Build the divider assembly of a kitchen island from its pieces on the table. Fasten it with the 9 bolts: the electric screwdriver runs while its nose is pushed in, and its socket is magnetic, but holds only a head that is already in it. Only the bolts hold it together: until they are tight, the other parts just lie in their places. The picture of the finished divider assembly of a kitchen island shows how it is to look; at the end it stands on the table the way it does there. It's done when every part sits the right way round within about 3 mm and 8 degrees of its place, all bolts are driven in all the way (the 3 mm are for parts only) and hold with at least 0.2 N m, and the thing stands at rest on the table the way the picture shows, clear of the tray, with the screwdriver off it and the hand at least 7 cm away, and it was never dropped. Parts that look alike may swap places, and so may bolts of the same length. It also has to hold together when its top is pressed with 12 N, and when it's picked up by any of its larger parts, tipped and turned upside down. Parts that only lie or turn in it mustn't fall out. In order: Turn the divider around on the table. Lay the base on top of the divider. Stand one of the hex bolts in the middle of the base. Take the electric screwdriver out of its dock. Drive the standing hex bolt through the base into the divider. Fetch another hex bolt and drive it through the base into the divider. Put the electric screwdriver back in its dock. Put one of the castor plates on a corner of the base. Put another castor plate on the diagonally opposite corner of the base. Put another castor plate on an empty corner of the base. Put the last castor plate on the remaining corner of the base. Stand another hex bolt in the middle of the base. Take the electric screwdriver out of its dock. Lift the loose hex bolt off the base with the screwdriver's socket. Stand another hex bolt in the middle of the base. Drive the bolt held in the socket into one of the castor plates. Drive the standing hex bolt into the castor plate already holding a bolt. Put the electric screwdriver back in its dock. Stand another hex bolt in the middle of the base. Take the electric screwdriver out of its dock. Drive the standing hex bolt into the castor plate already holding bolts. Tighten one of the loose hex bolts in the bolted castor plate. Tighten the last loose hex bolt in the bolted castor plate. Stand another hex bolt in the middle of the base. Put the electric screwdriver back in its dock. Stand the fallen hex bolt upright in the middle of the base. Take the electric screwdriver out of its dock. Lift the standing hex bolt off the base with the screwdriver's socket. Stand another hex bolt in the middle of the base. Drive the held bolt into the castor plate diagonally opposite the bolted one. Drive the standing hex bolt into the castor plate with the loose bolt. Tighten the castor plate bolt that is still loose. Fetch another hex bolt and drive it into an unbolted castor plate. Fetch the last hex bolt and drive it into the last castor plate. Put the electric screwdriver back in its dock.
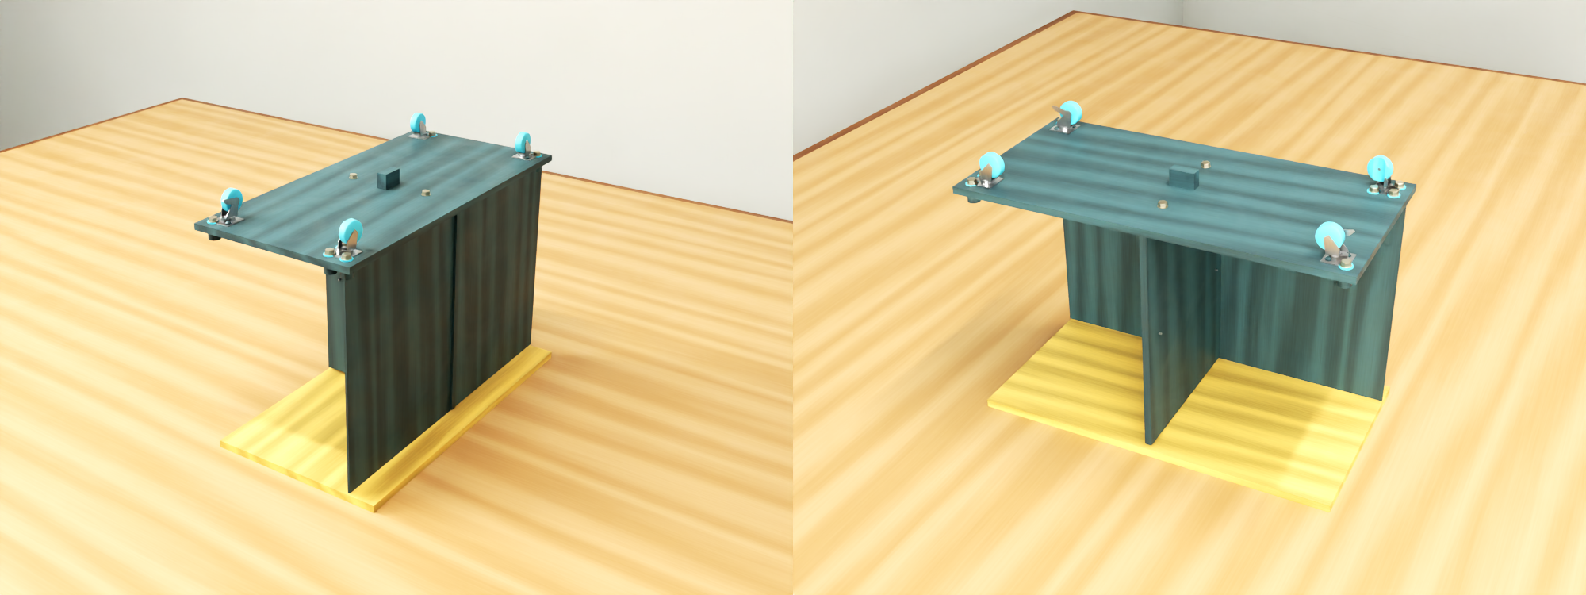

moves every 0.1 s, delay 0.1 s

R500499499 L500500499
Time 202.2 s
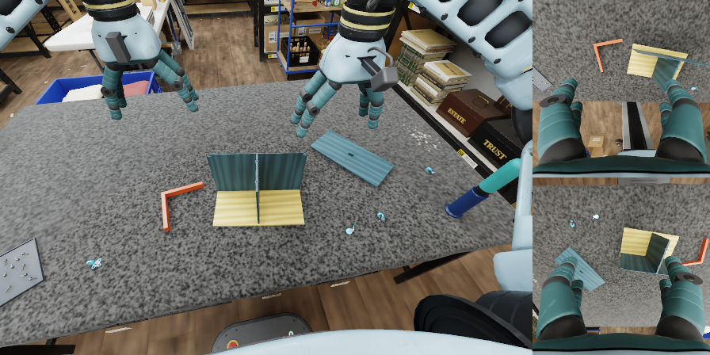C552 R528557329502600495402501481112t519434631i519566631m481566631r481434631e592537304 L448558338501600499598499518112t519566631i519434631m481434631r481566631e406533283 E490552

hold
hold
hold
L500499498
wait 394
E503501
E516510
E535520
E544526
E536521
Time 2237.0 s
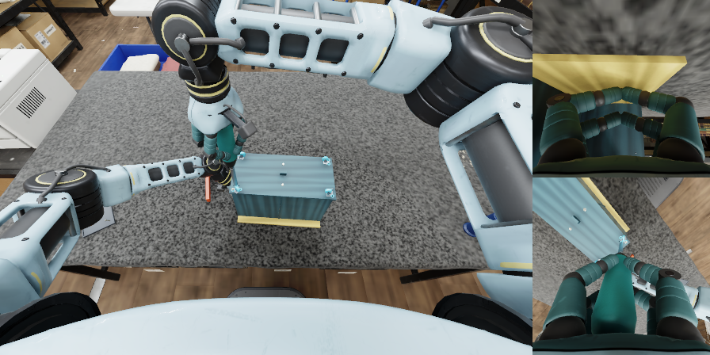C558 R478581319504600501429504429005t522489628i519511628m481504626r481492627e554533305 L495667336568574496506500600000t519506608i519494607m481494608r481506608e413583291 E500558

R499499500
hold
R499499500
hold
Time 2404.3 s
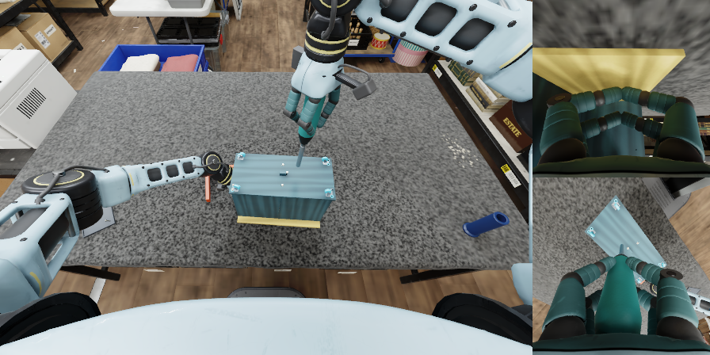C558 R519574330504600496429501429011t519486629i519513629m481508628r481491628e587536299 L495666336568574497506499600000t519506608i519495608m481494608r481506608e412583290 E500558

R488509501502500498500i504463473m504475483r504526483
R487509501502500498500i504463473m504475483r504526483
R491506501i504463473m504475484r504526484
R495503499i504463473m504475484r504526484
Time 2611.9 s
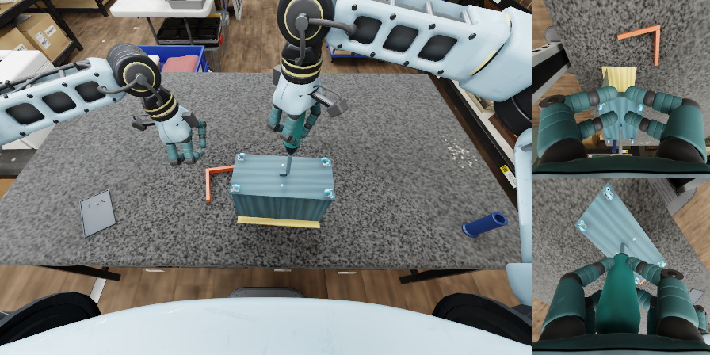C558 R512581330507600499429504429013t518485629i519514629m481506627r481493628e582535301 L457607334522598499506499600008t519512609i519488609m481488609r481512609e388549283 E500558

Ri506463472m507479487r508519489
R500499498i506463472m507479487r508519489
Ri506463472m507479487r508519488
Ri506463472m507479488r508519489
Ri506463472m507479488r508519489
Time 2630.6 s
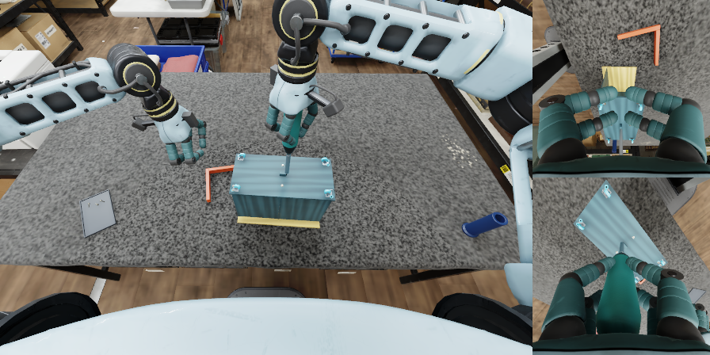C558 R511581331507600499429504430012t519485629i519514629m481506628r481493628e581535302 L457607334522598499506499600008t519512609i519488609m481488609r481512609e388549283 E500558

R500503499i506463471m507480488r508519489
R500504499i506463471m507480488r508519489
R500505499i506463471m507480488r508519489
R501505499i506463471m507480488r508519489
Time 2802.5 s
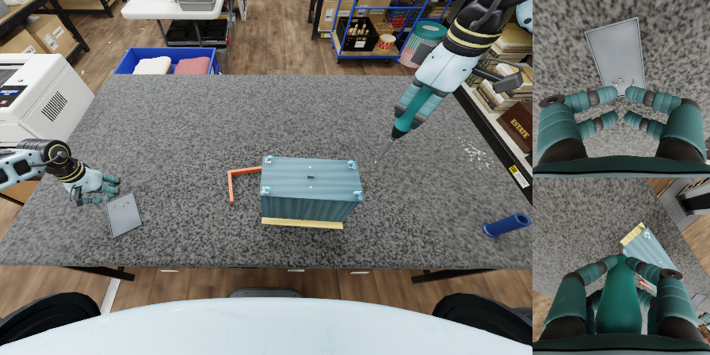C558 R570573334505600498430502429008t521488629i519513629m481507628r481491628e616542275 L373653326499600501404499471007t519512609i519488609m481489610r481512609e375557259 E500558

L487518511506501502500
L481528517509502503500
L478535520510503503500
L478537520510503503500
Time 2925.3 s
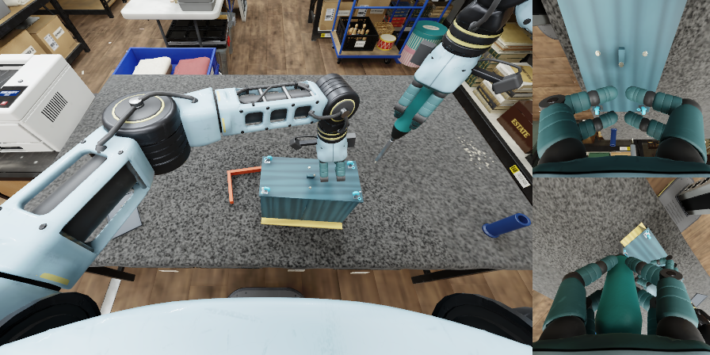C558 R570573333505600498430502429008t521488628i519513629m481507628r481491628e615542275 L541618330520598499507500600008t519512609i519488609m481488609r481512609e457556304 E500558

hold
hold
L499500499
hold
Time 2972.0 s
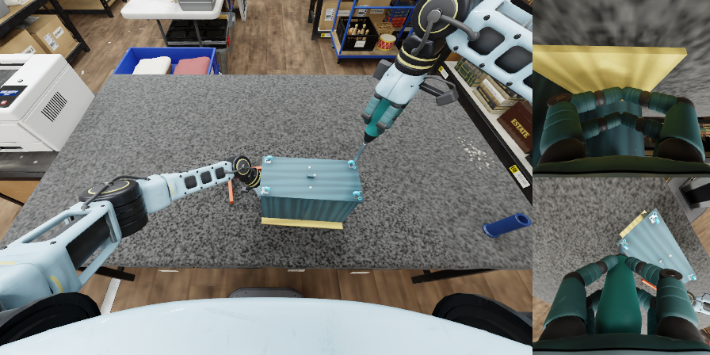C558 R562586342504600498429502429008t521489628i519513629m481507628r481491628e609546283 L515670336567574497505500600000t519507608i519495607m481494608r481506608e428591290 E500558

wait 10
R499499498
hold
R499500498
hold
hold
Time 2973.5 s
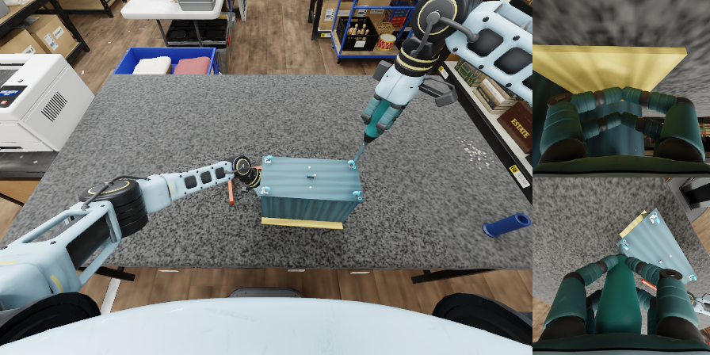C558 R562586342504600498429502429008t521489628i519513629m481507628r481491628e609547283 L515670336567574497505500600000t519507608i519495607m481494608r481506608e428591290 E500558

hold
hold
hold
hold
hold
hold
hold
hold
hold
hold
hold
hold
R498498498
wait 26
R499498499
hold
hold
hold
hold
hold
hold
hold
hold
hold
hold
hold
hold
hold
R499498499
hold
hold
hold
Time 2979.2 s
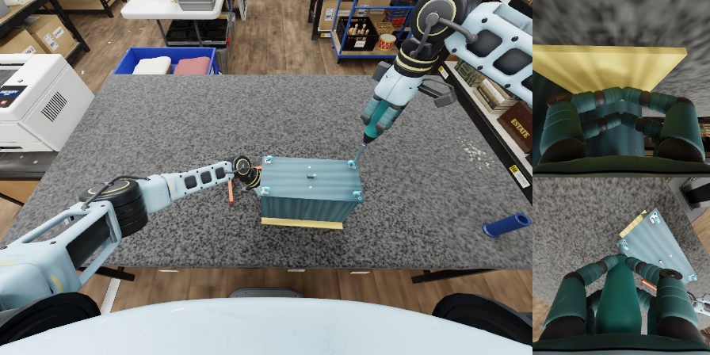C558 R561587342504600498429501429008t521489628i519513629m481507628r481491628e609547283 L515670336567574497505500600000t519507608i519495607m481494608r481506608e428591290 E500558

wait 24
R499498498
R499499498
R499500498
Re499497500
R499500499 Le502500501
Re499498501
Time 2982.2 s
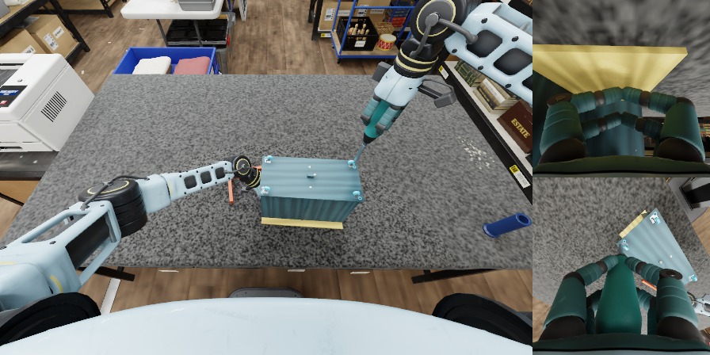C558 R561586342504600498430501429008t521489628i519513629m481507628r481491628e609546283 L515669336567574497505500600000t519507608i519495607m481494608r481506608e428591290 E500558

hold
hold
hold
hold
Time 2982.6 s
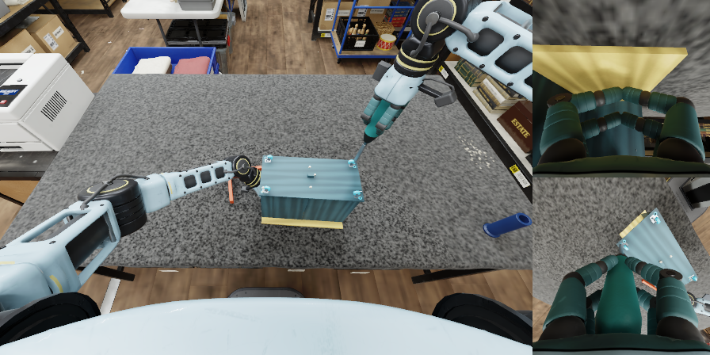C558 R562587342504600498429501429008t521489628i519513629m481507628r481491628e609545283 L515669336567574497505500600000t519507608i519495607m481494608r481506608e428591290 E500558

hold
hold
hold
hold
hold
hold
hold
R499498498
R499497498
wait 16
R499499498
hold
R499500498
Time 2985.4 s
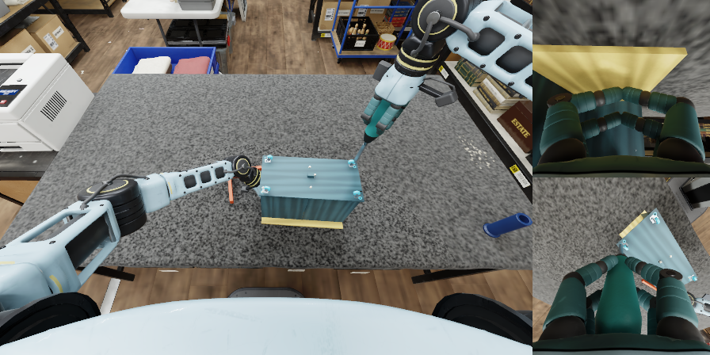C558 R562586342504600498429501429008t521489628i519513629m481507628r481491628e609545283 L515669336567574497505500600000t519507608i519495607m481494608r481506608e428591290 E500558

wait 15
R499498499
R499497499
hold
hold
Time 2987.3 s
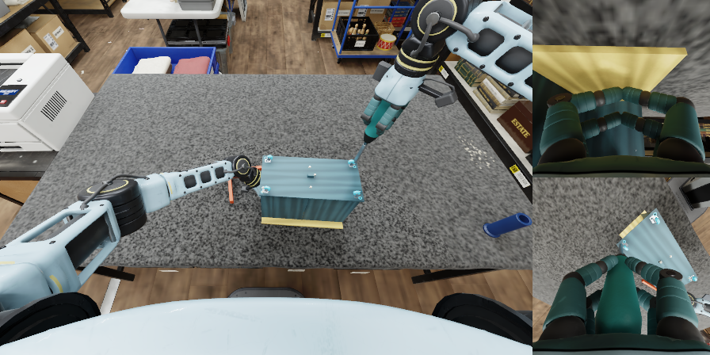C558 R562586342505600498429501429008t521489628i519513629m481507628r481491628e610545283 L515669336567574497505500600000t519507608i519495607m481494608r481506608e428591290 E500558

hold
hold
hold
R500498499
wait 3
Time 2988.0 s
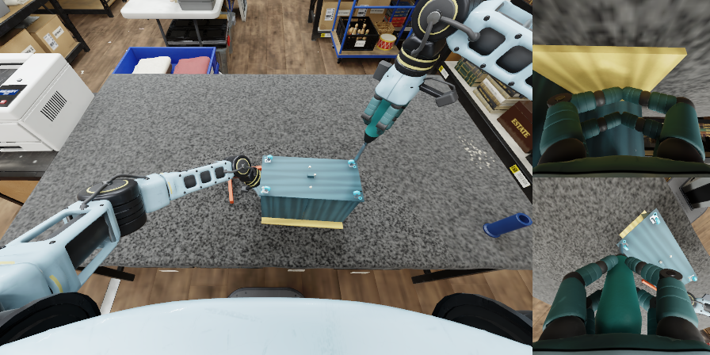C558 R562586342504600498429501429008t521489628i519513629m481507628r481491628e610545283 L515669336567574497505500600000t519507608i519495607m481494608r481506608e428591290 E500558

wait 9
R499499498
hold
hold
R498499498
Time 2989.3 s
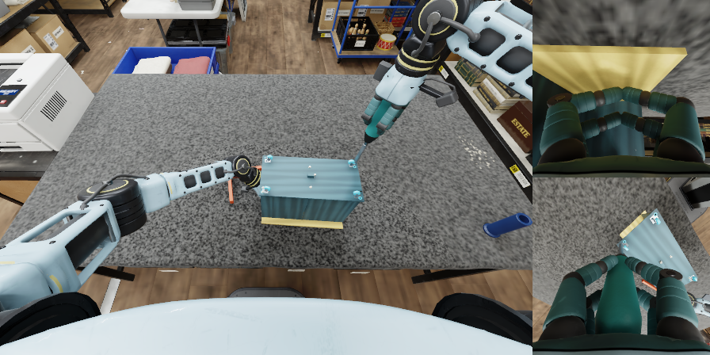C558 R562586342504600498429501429008t521489628i519513629m481507628r481491628e610545283 L515669336567574497505500600000t519507608i519495607m481494608r481506608e428591290 E500558

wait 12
R499498499
R499497499
hold
hold
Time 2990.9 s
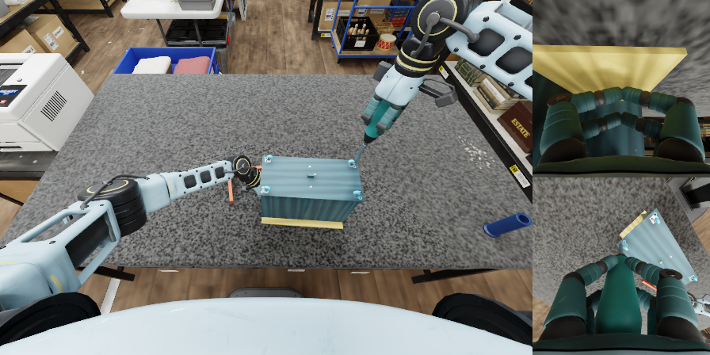C558 R562586342505600498429502429008t521489628i519513629m481507628r481491628e610545283 L515669336567574497505500600000t519507608i519495607m481494608r481506608e428591290 E500558

R498497499
hold
hold
R498498499
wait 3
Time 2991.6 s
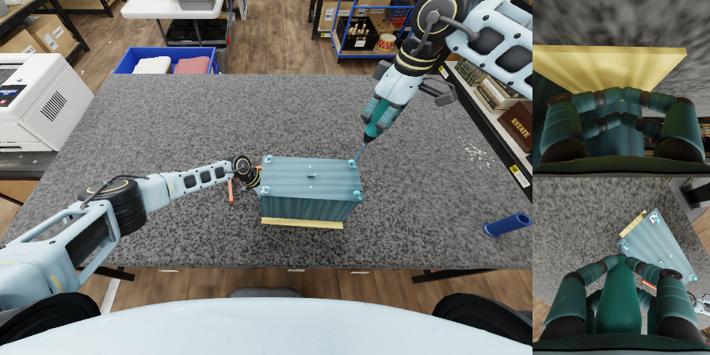C558 R561586342504600498429501429008t521489628i519513629m481507628r481491628e609545283 L515669336567574497505500600000t519507608i519495607m481494608r481506608e428591290 E500558

hold
hold
hold
hold
hold
hold
hold
hold
R499498498
hold
hold
hold
hold
hold
hold
hold
hold
hold
hold
hold
hold
hold
R499498499
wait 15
R499499499
hold
R499500499
hold
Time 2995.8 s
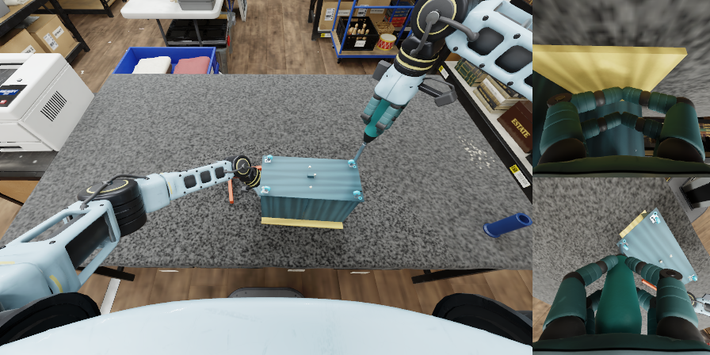C558 R561586342504600498429501429008t521489628i519513629m481507628r481491628e609545283 L515669336567574497505500600000t519507608i519495607m481494608r481506608e428591290 E500558

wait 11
R499498498
hold
R498497498
hold
R499497499
R500497499
R501497499
hold
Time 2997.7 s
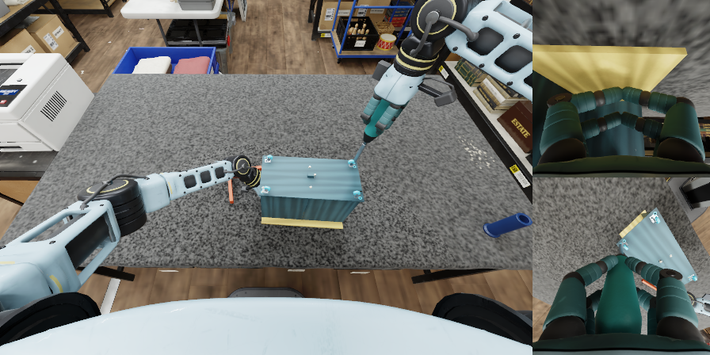C558 R561586342504600498429501429008t521489628i519513629m481507628r481491628e609545283 L515669336567574497505500600000t519507608i519495607m481494608r481506608e428591290 E500558

hold
R499498498
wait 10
R500498498
R500499498
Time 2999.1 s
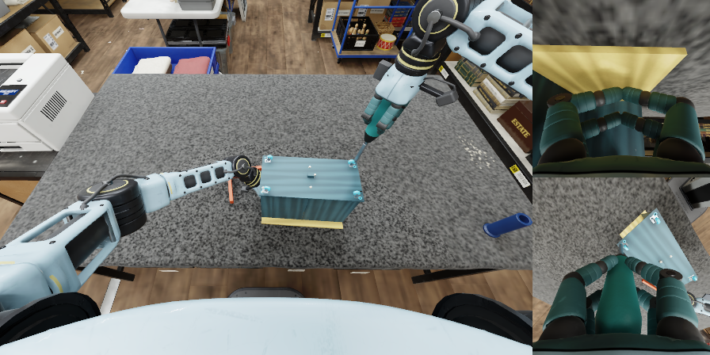C558 R562586342504600498429501429008t521489628i519513629m481507628r481491628e609545283 L515669336567574497505500600000t519507608i519495607m481494608r481506608e428591290 E500558

hold
R499500499
hold
hold
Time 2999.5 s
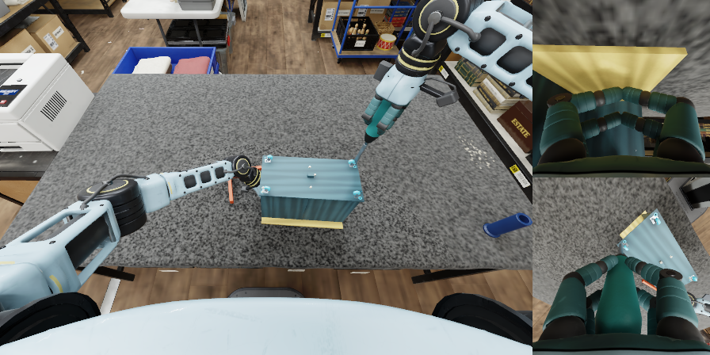C558 R562586342504600498429501429008t521489628i519513629m481507628r481491628e610545283 L515669336567574497505500600000t519507608i519495607m481494608r481506608e428591290 E500558

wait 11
R499498499
R499497499
R499496499
hold
hold
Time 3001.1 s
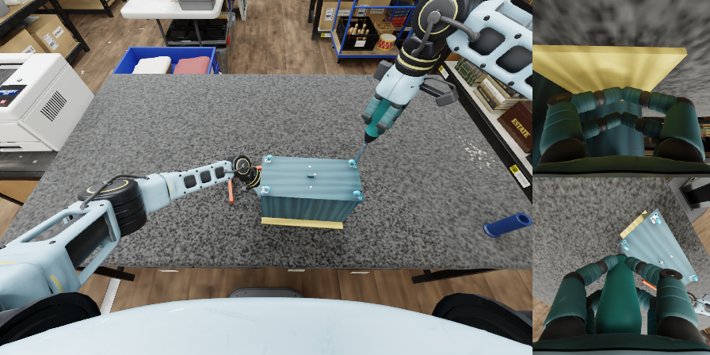C558 R562586342505600498429501429008t521489628i519513629m481507628r481491628e609545283 L515669336567574497505500600000t519507608i519495607m481494608r481506608e428591290 E500558

R498498498
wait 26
R499499498
hold
R498499498
R498499498
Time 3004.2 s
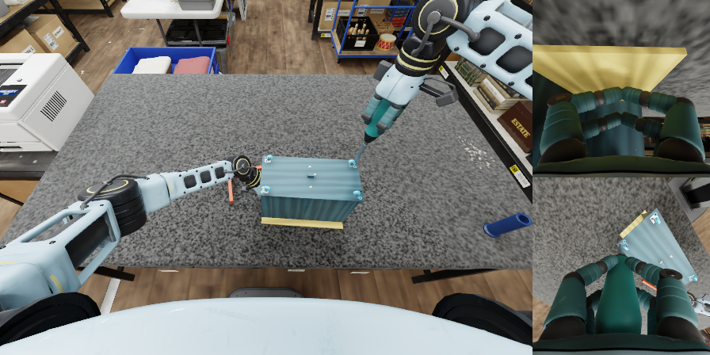C558 R562586342504600498429501429008t521489628i519513629m481507628r481491628e610545283 L515669336567574497505500600000t519507608i519495607m481494608r481506608e428591290 E500558

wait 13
R499497498
hold
hold
R498497499
R498497500
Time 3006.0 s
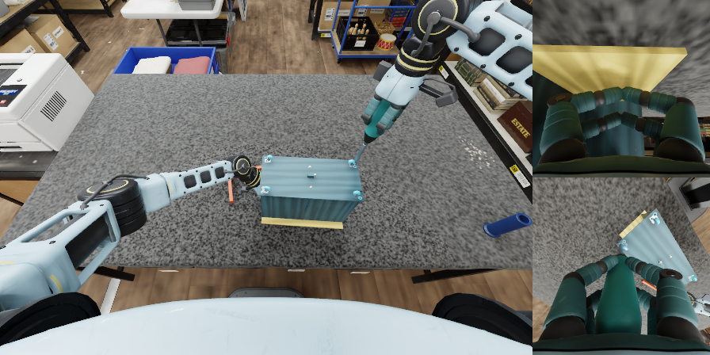C558 R562586342504600498429501429008t521489628i519513629m481507628r481491628e610545283 L515669336567574497505500600000t519507608i519495607m481494608r481506608e428591290 E500558

hold
hold
hold
hold
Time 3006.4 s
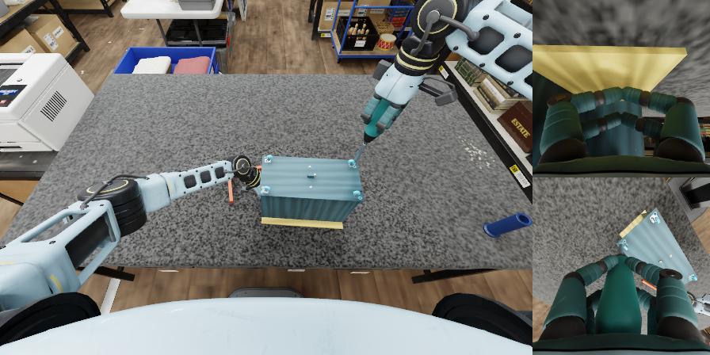C558 R561586342505600498429501429008t521489628i519513629m481507628r481491628e609545283 L515669336567574497505500600000t519507608i519495607m481494608r481506608e428591290 E500558

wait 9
R499499499
hold
hold
R499498499
hold
hold
hold
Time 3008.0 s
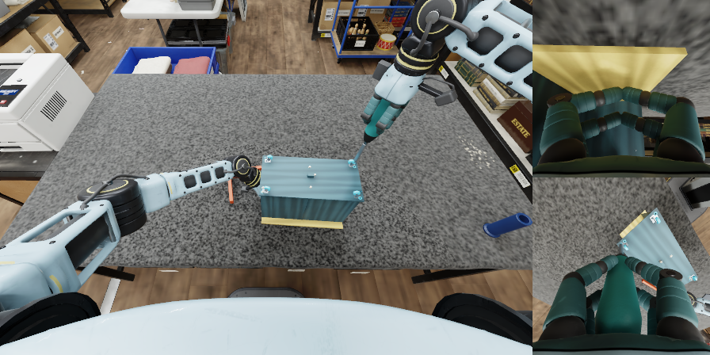C558 R562586342505600497429501429008t521489628i519513629m481507628r481491628e609545283 L515669336567574497505500600000t519507608i519495607m481494608r481506608e428591290 E500558

hold
hold
hold
hold
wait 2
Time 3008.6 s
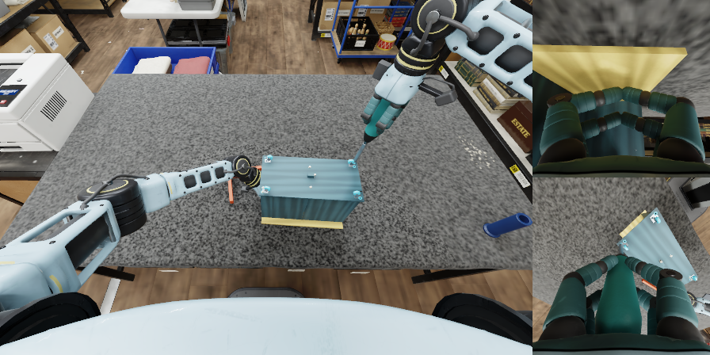C558 R562586342504600498429501429008t521489628i519513629m481507628r481491628e609545283 L515669336567574497505500600000t519507608i519495607m481494608r481506608e428591290 E500558

hold
R499499498
hold
R499500499
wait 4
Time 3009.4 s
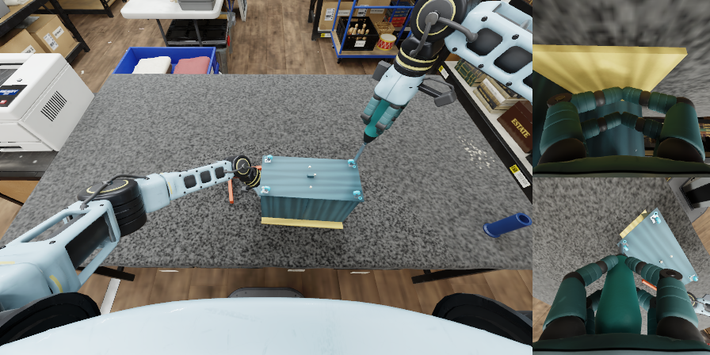C558 R562587342505600497429501429008t521489628i519513629m481507628r481491628e609546283 L515669336567574497505500600000t519507608i519495607m481494608r481506608e428591290 E500558

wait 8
L499501499
L499504499
L499506499
L500507498
L500507498
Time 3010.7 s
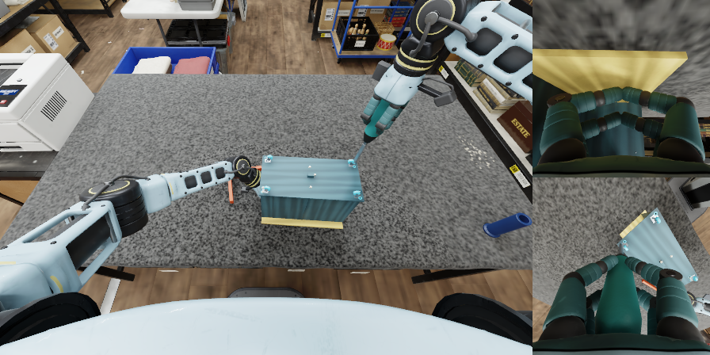C558 R562587342505600497429501429008t521489628i519513629m481507628r481491628e609546283 L515670337567574497505500600000t519507608i519495607m481494608r481506608e429591290 E500558

L499508498
L499509498
L499508498
L498506498
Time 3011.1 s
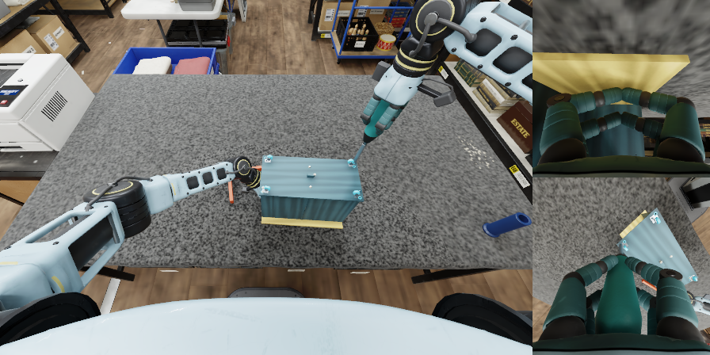C558 R562587343505600498429502429008t521489628i519513629m481506628r481491628e609546284 L515671337567574497505499600000t519506606i519495606m481494608r481506608e430592291 E500558

L498505498
hold
hold
hold
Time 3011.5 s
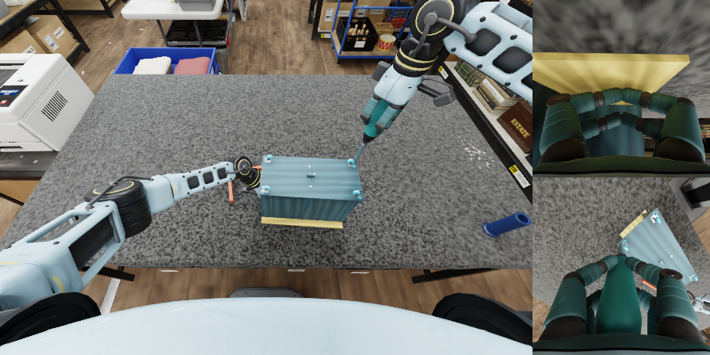C558 R562587343504600498429502429008t521489628i519513629m481506628r481491628e609546284 L515671337567575497505499600000t519506606i519495606m481494608r481506608e430592291 E500558

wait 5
R499501500 L498504498
R498503500
R498505500
R498506500 L498505498
hold
hold
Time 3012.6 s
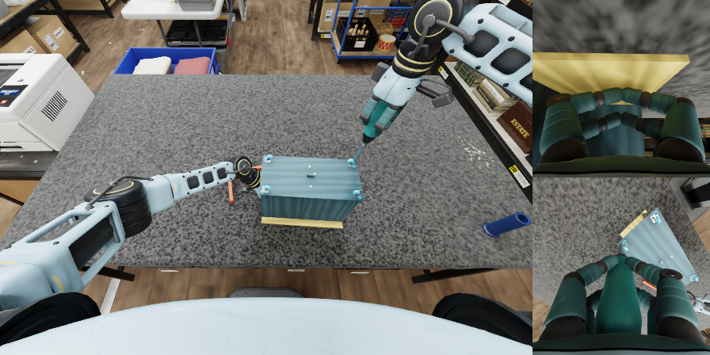C558 R562587343505600498429502429008t521489628i519513629m481506628r481491628e609546284 L515671337567574497505499600000t519506606i519495606m481494608r481506608e430592291 E500558

hold
hold
hold
hold
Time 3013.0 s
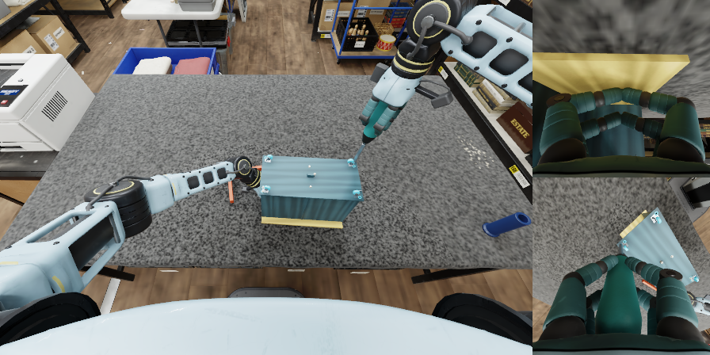C558 R561588343505600498429502429008t521489628i519513629m481506628r481491628e609546284 L516671338567574497505499600000t519506606i519495606m481494608r481506608e430592291 E500558

hold
hold
hold
R499502499
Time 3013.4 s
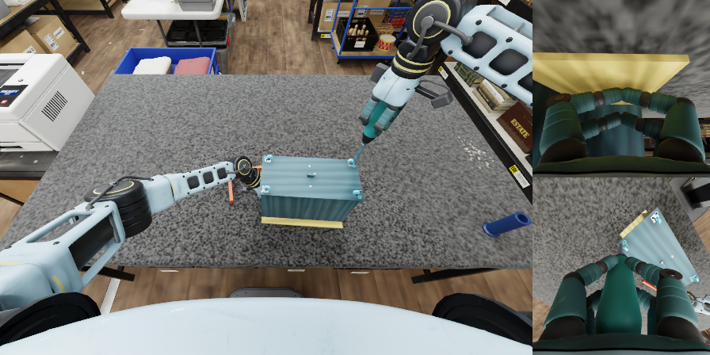C558 R561588343505600498429502429008t521489628i519513629m481506628r481491628e609546284 L516671338567574497505499600000t519506606i519495606m481494608r481506608e430592291 E500558

R499500499
R500498499
hold
hold
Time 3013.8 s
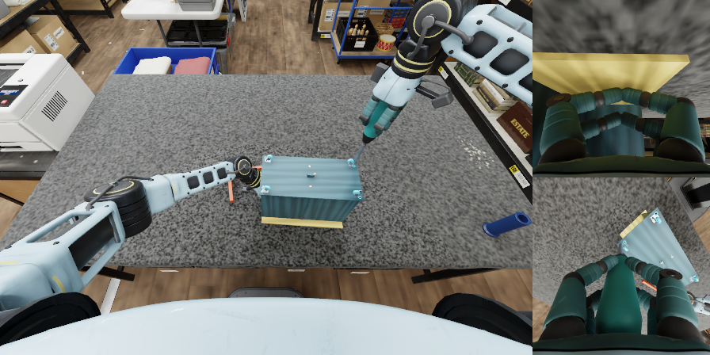C558 R562587343505600498429502429008t521489628i519513629m481506628r481491628e609546284 L515671338567574497505499600000t519506606i519495606m481494608r481506608e430592291 E500558

R499500500
hold
hold
hold
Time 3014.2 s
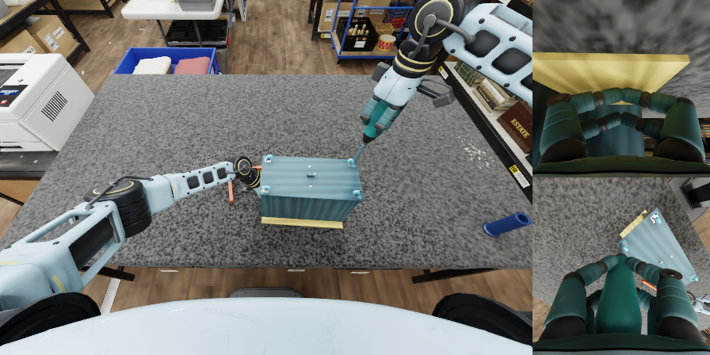C558 R562587343505600498429502429008t521489628i519513629m481506628r481491628e609546284 L515671337567575497505499600000t519506606i519495606m481494608r481506608e430592291 E500558

hold
hold
hold
hold
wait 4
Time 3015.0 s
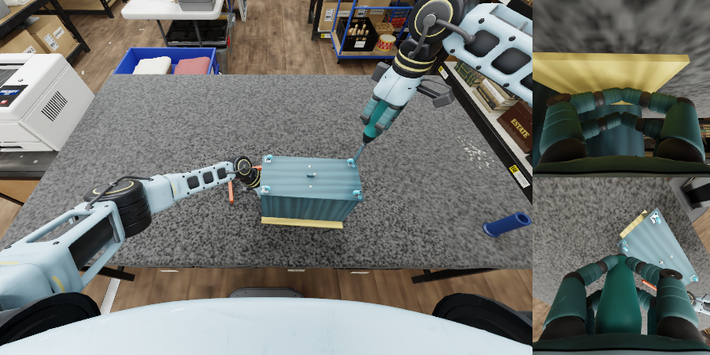C558 R562587343505600498429502429008t521489628i519513629m481506628r481491628e609546284 L515671337567575497505499600000t519506606i519495606m481494608r481506608e430592291 E500558

hold
hold
hold
R499493499
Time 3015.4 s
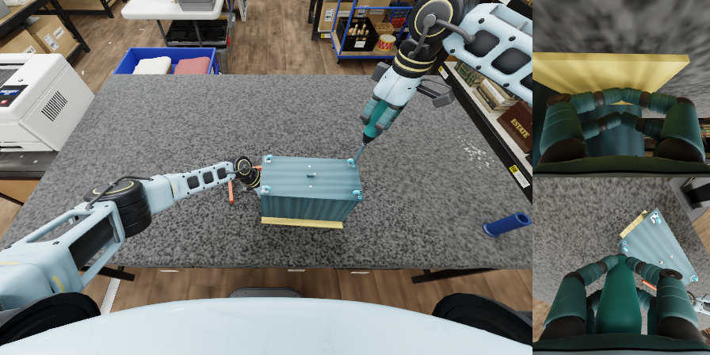C558 R562587343505600498429502429008t521489628i519513629m481506628r481491628e609546284 L515671337567575497505499600000t519506606i519495606m481494608r481506608e430592291 E500558

R498485499
R497476499
R494470497
R483474493
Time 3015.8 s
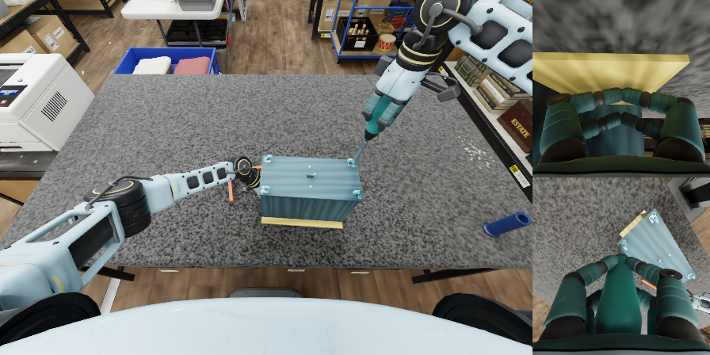C558 R561583343504600498429502429008t521489628i519513629m481506628r481491628e609545284 L515671337567575497505499600000t519506606i519495606m481494608r481506608e430592291 E500558

R469481488
R457490484
R451497482
R450502481 L498502498
